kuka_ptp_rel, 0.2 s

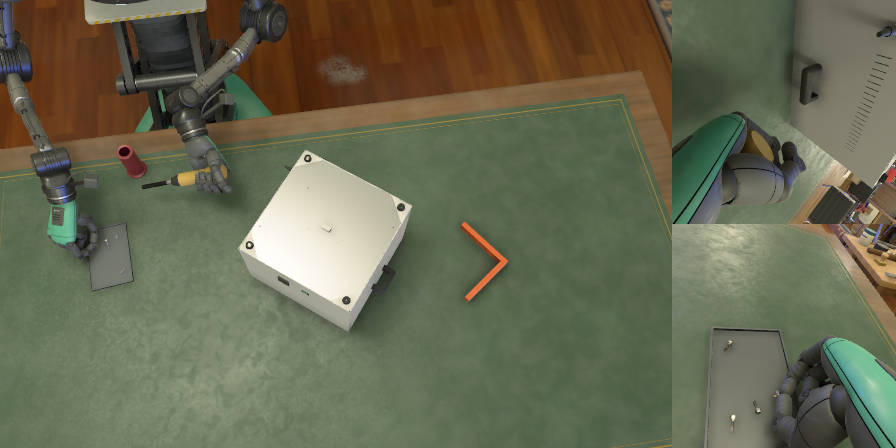R joints 24 24 -24 97 9 -66 58, 576 -177 12, 13 27 -95, 91 -42 0, 0, tips 18 41 106, 19 54 107, 7 44 66, -10 42 58, -21 40 53. L joints 10 13 -34 114 142 66 31, 549 127 132, 99 -2 17, -16 -36 92, 0, tips 36 -63 103, 20 -35 70, 5 -34 69, -9 -33 62, -22 -32 59. Torso joints 244. Base. Camera 1095 311 1296, -36 5 -93, 14 99 0

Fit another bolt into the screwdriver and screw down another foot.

R: PTP_REL {A1 -0.01, A2 -0.03, A3 0.00, A4 0.16, A5 -0.04, A6 -0.16, A7 0.03}
R: GRIP(0.5)
L: PTP_REL {A1 0.04, A2 -0.02, A3 0.01, A4 0.05, A5 0.04, A6 0.06, A7 -0.08}
L: SET_middle({middle_x 1.4, middle_y -0.9, middle_z -0.1})
L: SET_little({little_x 0.2, little_y -0.8, little_z 1.0})
